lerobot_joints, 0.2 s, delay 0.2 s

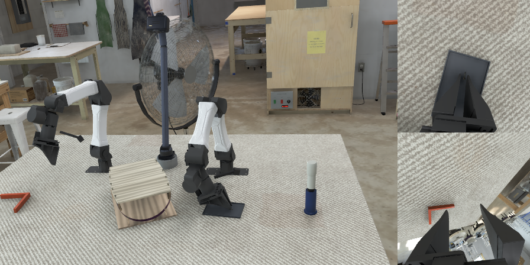R joints -21 -14 106 56 87 36, 351 -375 186, 51 -13 -85, 74 58 35, 69. L joints 11 19 114 52 114 -79, 375 348 23, 0 41 -91, 100 -2 -1, 14. Camera 1657 535 852, -91 -20 -37, -18 98 -8
{"right_j1.pos": -21.4, "right_j2.pos": -14.2, "right_j3.pos": 106.4, "right_j4.pos": 56.5, "right_j5.pos": 86.5, "right_j6.pos": 35.9, "right_grip.pos": 92, "left_j1.pos": 11.1, "left_j2.pos": 18.8, "left_j3.pos": 113.7, "left_j4.pos": 52.4, "left_j5.pos": 113.7, "left_j6.pos": -79.3, "left_grip.pos": 19}

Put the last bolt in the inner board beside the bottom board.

{"right_j1.pos": -21.4, "right_j2.pos": -14.2, "right_j3.pos": 106.4, "right_j4.pos": 56.5, "right_j5.pos": 86.5, "right_j6.pos": 35.9, "right_grip.pos": 92, "left_j1.pos": 11.2, "left_j2.pos": 19.3, "left_j3.pos": 114.4, "left_j4.pos": 50.9, "left_j5.pos": 113.7, "left_j6.pos": -79.4, "left_grip.pos": 19}
